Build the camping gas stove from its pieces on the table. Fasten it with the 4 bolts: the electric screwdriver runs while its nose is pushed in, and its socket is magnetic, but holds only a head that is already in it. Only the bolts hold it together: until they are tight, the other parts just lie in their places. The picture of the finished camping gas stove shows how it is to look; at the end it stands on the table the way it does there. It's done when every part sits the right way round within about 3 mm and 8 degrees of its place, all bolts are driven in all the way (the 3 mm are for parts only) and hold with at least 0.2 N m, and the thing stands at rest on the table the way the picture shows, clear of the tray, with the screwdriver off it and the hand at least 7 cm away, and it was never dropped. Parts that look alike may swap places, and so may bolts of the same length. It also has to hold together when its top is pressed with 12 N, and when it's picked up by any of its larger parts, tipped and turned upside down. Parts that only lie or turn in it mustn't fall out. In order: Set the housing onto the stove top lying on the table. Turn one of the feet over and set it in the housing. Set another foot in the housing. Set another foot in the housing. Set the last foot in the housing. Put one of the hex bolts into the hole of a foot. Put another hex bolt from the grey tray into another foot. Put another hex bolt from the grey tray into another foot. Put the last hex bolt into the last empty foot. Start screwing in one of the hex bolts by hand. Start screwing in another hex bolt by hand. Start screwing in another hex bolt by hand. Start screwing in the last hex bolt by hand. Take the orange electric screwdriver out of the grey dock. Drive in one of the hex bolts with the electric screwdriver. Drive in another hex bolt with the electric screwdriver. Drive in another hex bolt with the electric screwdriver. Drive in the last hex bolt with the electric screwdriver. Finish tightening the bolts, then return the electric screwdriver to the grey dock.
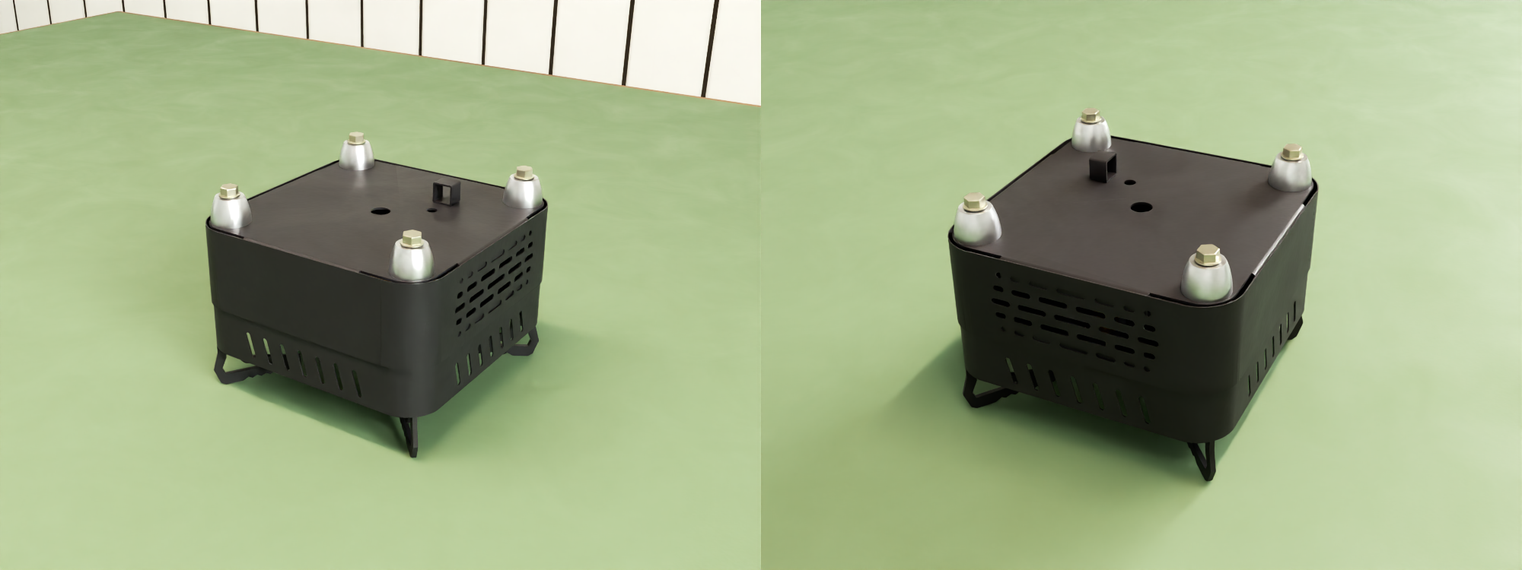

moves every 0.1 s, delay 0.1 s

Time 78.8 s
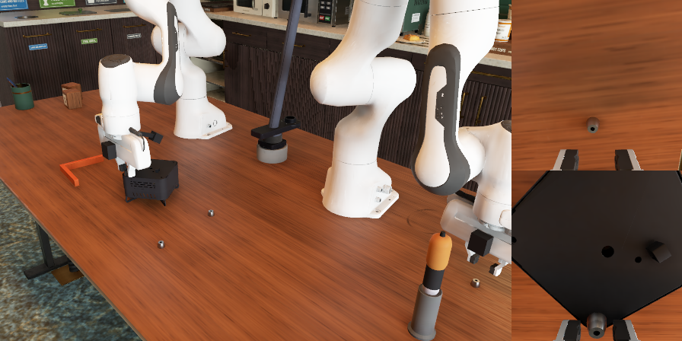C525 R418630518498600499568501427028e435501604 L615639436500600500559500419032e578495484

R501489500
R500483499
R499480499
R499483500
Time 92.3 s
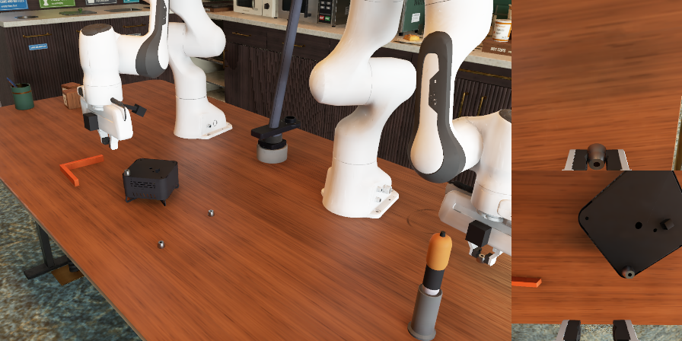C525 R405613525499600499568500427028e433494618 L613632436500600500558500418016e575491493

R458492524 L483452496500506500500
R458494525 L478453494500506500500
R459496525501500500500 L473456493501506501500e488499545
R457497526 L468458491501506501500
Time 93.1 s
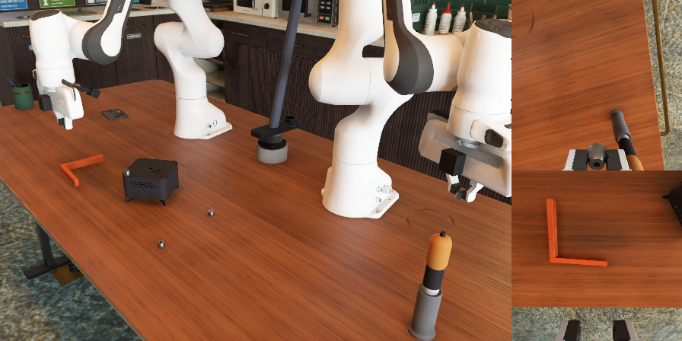C525 R367608547500600500568500427028e426491626 L588594429501600500543500410016e569487533

R486498507 L453483484500506501500
R494499503 L450489483500506501500
L449494483500507501500
L450496483500507500500
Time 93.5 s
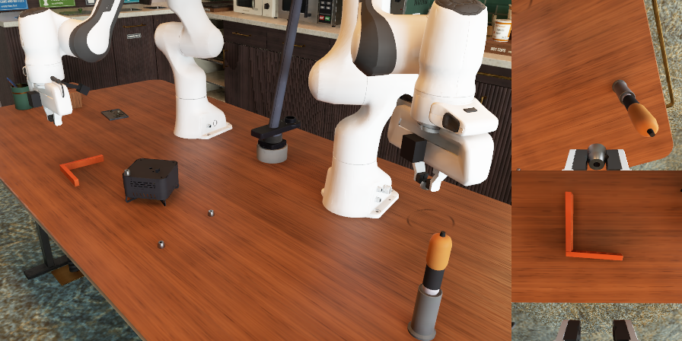C525 R362607550500600500568500427028e425492627 L568587422500600500534500406016e568487530

L450497484500506501500
L449498487500506501500
L449499489500506501500
L447499491500506501500
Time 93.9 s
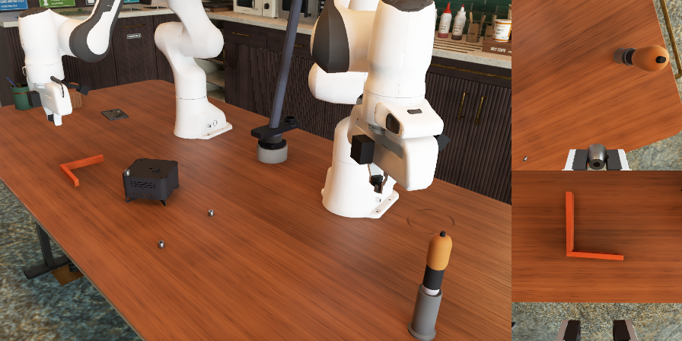C525 R362607550500600500568500427028e425492627 L547586416500600500525500403016e566486522

L446500493500507500500
L446500497499507500500
L447501502499506501500
L449501508500506501500
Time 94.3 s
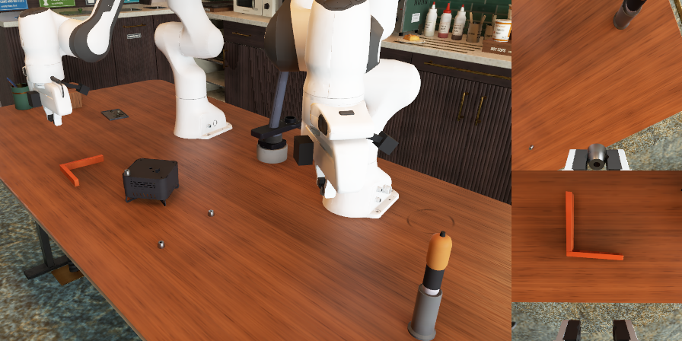C525 R362607550500600500568500427028e425492627 L524586414501600500516500401016e562486515

L452500514500506501500
L454498519500506501500
L456496523500506501500
L458498528500506500500
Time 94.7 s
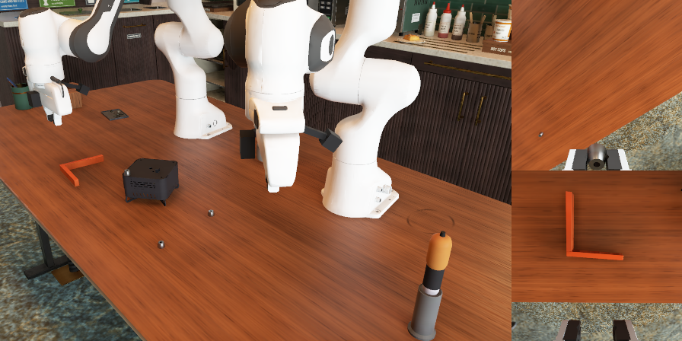C525 R362607550500600500568500427028e425492627 L503585420500600500507500400016e559486515

L459500531500506500500
L462502533500507500500
L465503535501507500500
L467502538501506501500e496500511
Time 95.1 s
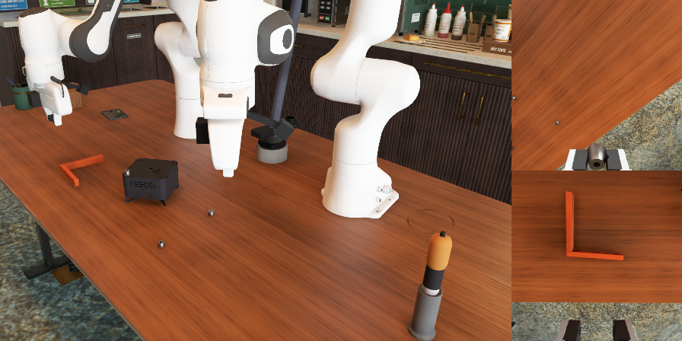C525 R362607550500600500568500427028e425492627 L486585434501600500498500400016e557486517

L469501542500506501500
L471500543500506500500
L473500545500506500500
L476500547501506500500
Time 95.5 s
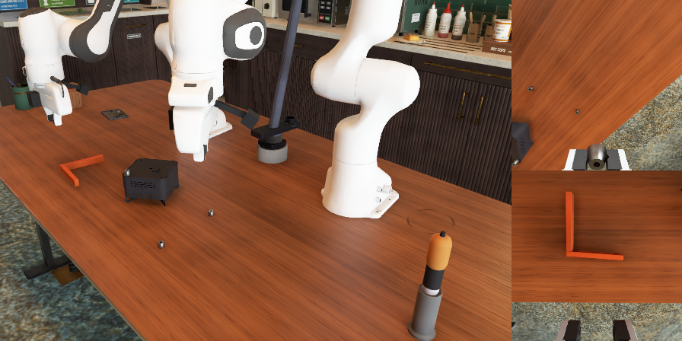C525 R362607550500600500568500427028e425492627 L474586450500600500490500400016e557486521

L477501548501506501500
L477504547501506500500
L476506546500507500500
L476508546500507500500
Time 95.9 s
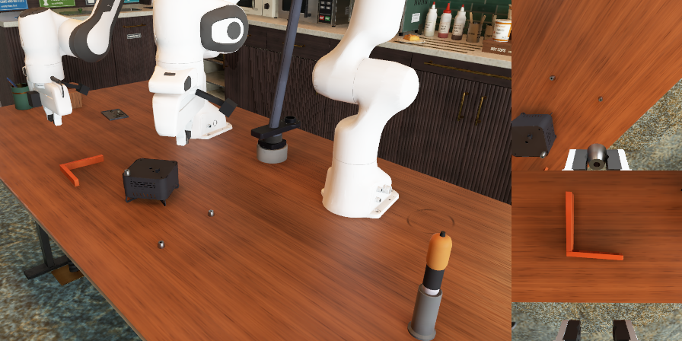C525 R362607550500600500568500427028e425492627 L462587472501600500480500402016e557486525

L476509545501506501500
L478511543501506501500
L479515542500506500500
L480520541500506500500
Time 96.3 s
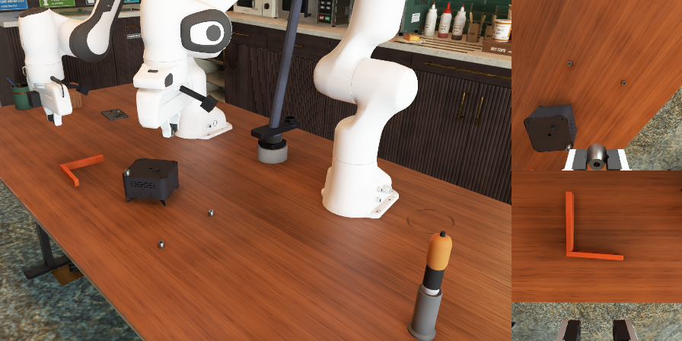C525 R362607550500600500568500427028e425492627 L453591489500600500472500404016e554487524

L481526539501506500500
L483532535501506501500
L484537530500505501500
L486543525500504501500
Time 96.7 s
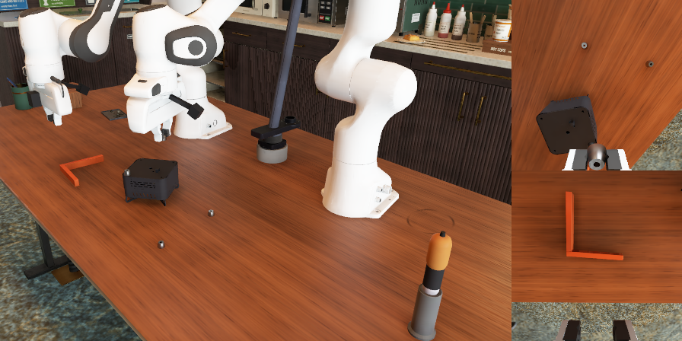C525 R362607550500600500568500427028e425492627 L444603508501600500463500407016e541489515

L490545518501503501500
L495540510
L498531504
L500522501
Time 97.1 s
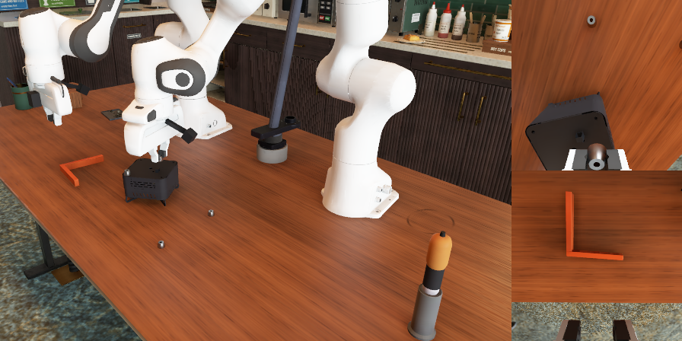C525 R362607550500600500568500427028e425492627 L440619515501600500460501408016e531494506

L500514499
L500506499
hold
hold
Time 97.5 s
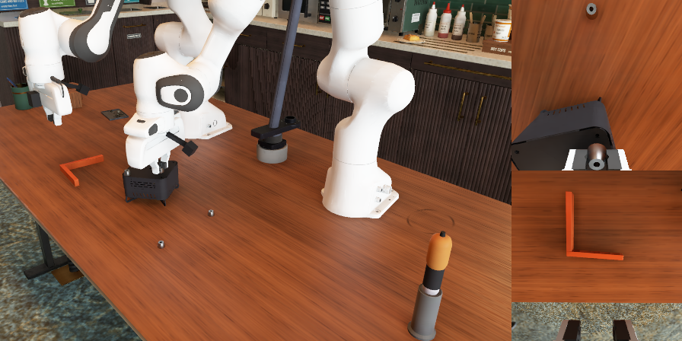C525 R362607550500600500568500427028e425492627 L440626515500600501460500408016e526497503

hold
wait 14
L500503500
L500506501
L501507501
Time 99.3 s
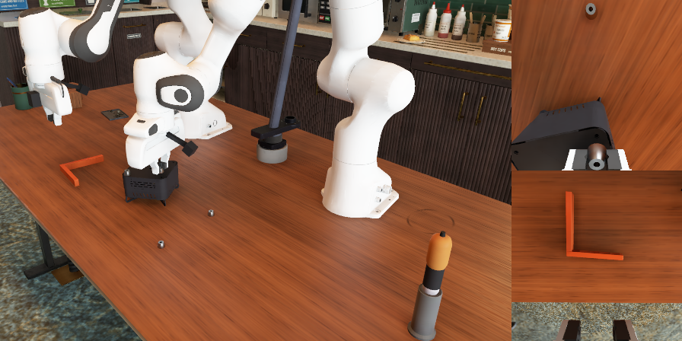C525 R362607550500600500568500427028e425492627 L440626515500600501460500408016e526497503

L501506500
L500505500
L500503500500501501500
L500502500
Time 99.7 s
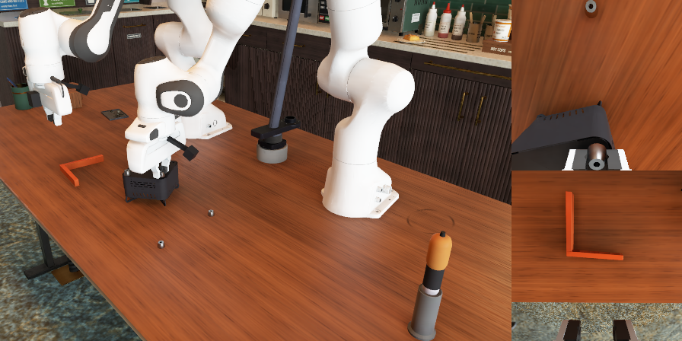C525 R362607550500600500568500427028e425492627 L440629515500600501460500408016e524498502

L500502499500500500500
hold
hold
hold
